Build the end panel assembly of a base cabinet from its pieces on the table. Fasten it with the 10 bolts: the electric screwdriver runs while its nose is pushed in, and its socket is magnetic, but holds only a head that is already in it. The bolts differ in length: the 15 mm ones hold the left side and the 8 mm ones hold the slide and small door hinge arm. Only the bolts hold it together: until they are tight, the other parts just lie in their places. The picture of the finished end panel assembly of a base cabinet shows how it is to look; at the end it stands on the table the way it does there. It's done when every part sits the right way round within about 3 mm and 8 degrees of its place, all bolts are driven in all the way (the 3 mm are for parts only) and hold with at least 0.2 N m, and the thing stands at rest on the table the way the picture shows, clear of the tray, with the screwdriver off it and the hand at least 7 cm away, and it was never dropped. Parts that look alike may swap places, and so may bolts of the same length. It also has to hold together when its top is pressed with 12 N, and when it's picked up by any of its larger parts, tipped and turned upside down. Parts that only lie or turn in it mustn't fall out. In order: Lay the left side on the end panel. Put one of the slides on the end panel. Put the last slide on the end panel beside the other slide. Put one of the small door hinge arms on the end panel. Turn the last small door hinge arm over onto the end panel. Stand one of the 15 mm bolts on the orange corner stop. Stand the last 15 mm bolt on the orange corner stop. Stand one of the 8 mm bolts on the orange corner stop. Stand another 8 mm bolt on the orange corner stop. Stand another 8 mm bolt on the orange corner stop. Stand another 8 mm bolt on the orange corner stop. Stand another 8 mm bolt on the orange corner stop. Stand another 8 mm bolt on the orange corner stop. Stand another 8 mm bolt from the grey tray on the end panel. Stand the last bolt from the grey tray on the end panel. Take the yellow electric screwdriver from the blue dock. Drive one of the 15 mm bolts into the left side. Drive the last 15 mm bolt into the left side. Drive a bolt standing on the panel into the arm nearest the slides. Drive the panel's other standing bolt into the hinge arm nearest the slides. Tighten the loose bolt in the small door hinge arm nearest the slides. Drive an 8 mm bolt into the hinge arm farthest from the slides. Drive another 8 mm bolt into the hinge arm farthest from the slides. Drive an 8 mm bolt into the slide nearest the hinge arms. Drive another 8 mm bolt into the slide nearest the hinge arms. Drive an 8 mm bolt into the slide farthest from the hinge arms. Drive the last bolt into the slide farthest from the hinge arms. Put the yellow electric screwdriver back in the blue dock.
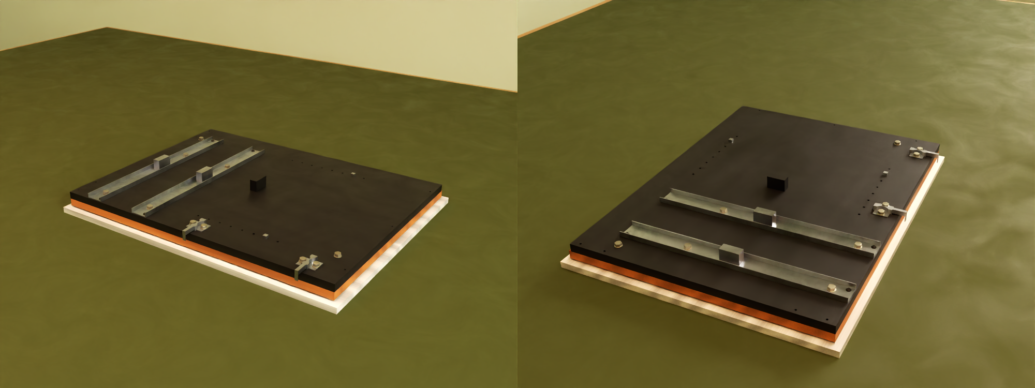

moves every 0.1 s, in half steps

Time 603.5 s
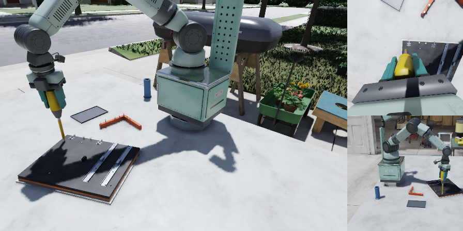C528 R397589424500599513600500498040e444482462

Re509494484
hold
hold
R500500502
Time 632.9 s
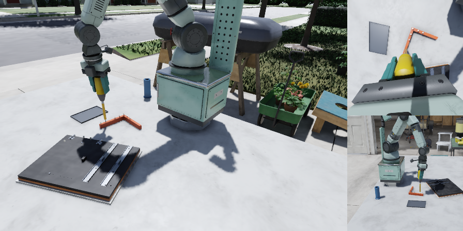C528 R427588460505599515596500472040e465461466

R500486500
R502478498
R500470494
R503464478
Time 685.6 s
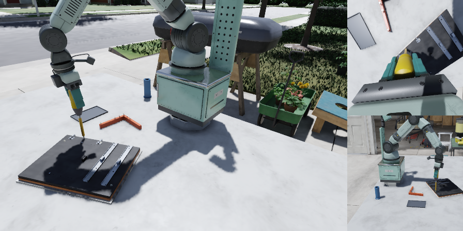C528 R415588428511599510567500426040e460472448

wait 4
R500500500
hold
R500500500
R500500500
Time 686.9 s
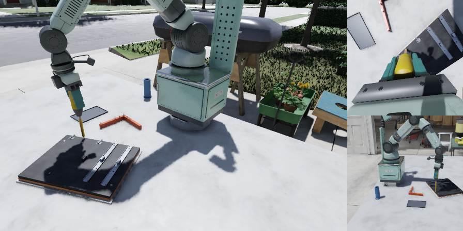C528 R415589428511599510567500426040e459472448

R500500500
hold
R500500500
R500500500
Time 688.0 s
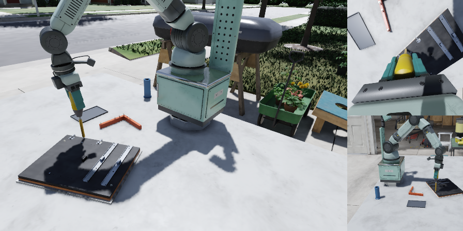C528 R415590428511599510567500426040e459473447

hold
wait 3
R500496500
R500494502
R500492502
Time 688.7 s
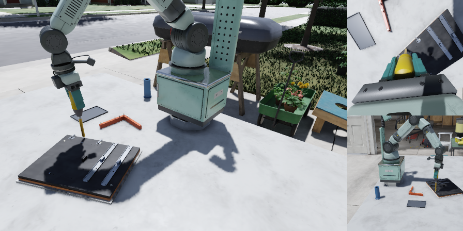C528 R415589428511599510567500426040e459472448

R500488500
R502480498
R506474496
R518472493
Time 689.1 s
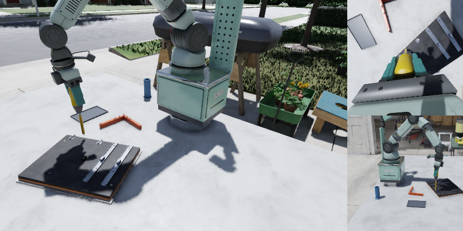C528 R416585427511599510567500426040e461470448

R533474485
R547482480
R555490474
R549502478
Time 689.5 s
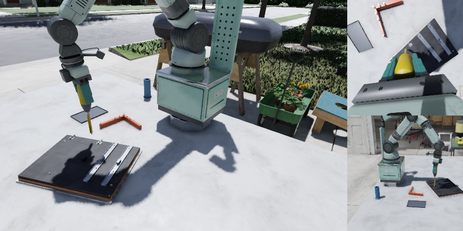C528 R425582424510599510567500426040e468466448

R539514484
R524520491
R508518496
R502514498
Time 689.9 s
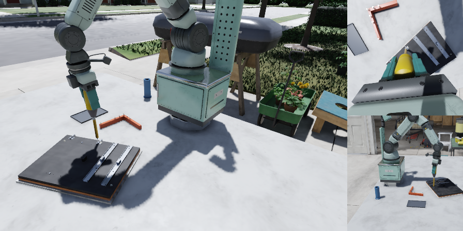C528 R430587421511599510567500426040e469466445

R500508500
R500504500
hold
hold
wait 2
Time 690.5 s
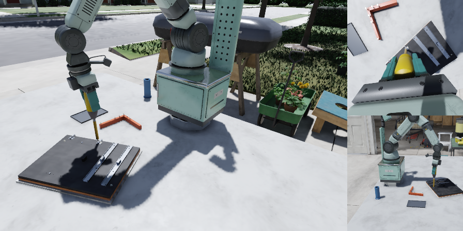C528 R430588421511599510567500426040e468467445

hold
hold
hold
hold
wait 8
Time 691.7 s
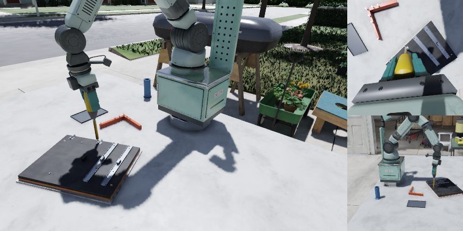C528 R430588421511599510567500426040e468467445

hold
hold
hold
hold
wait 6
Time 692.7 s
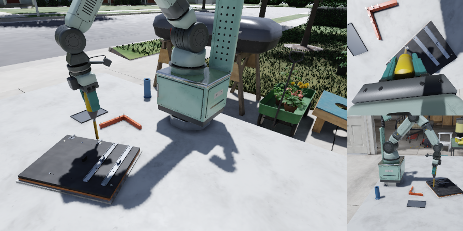C528 R430588421511599510567500426040e468467445

hold
hold
hold
hold
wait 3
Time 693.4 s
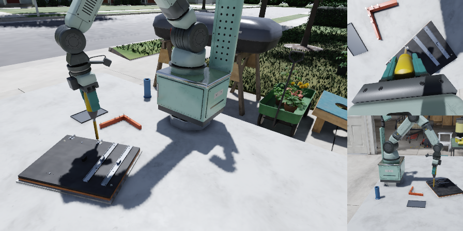C528 R430588421511599510567500426040e468467445

hold
hold
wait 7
R498502500
R498506500
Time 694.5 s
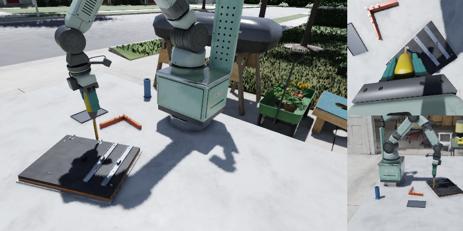C528 R430588421511599510567500426040e468467445

R498506500
hold
hold
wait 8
R500502500
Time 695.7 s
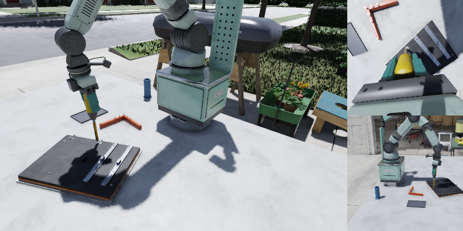C528 R430589421511599510567500426040e467468444

R500504500
R500506500
R500506500
R500506500
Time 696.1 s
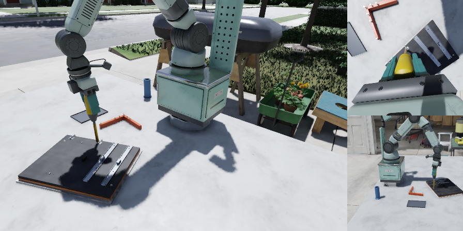C528 R430591421511599510567500426040e466469444

R500506500
R500506500
R500508500
hold
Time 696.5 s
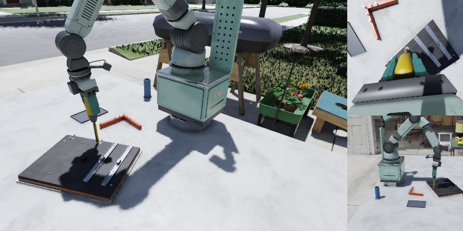C528 R430591421511599510567500426040e466469444

R500506502
hold
hold
hold
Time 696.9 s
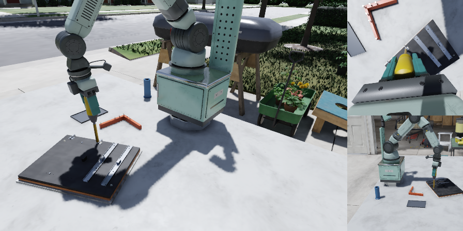C528 R430592421511599509567500426040e466469444

R500506500
hold
hold
hold
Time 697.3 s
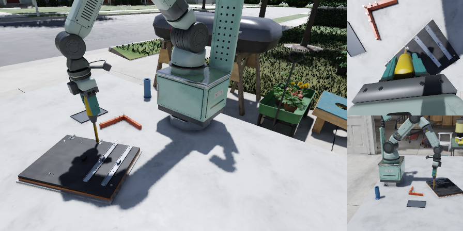C528 R430592421511599510567500426040e466469443

hold
hold
hold
hold
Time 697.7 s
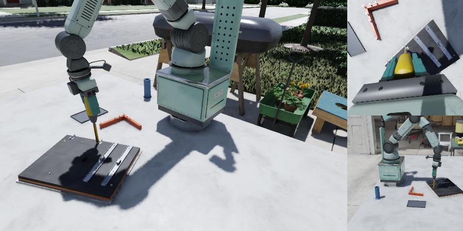C528 R430592421511599510567500426040e466469443

hold
R500506502
hold
hold
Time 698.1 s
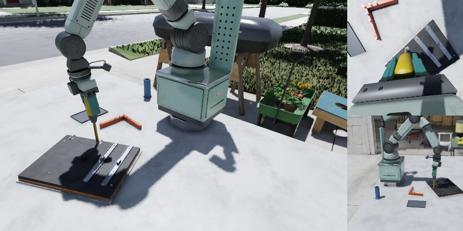C528 R430592421511599509567499426040e466469444

hold
R500506500
hold
hold
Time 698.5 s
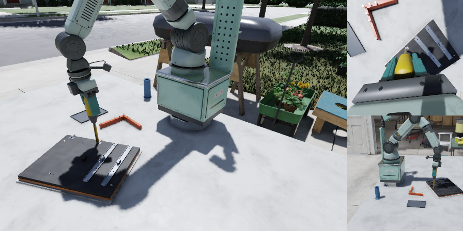C528 R430592421511599510567500426040e466470443

hold
hold
hold
hold
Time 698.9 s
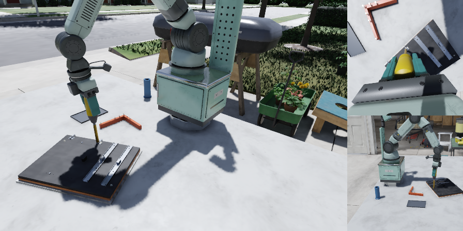C528 R430592421511599510567500426040e465470443

hold
hold
R500506502
hold
